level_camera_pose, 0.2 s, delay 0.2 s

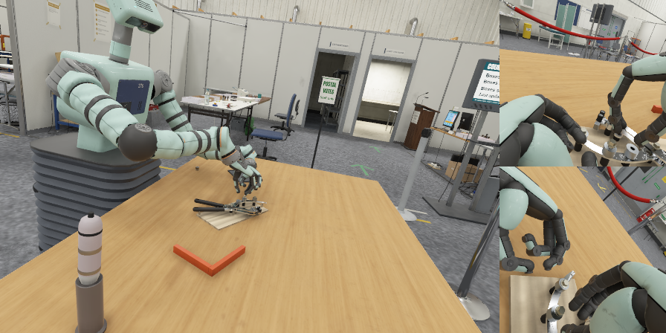R 28 382 917, 1 100 0, 100 -1 -2, 14, tips 13 26 104, 20 52 105, 5 53 105. L 43 395 974, -39 50 -77, -89 0 45, 5, tips 15 -27 90, 15 -52 92, 5 -36 62. Base. Camera 449, 4 30 95, 99 -14 0
R507596479501600500600499498014t500500500i500500500m500500500 L511599494461550423411500545005t500500500i500500500m500500500 B500500500

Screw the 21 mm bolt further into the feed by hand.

R506596476500600500596500527015i500499500 L511599494461550423411500545004
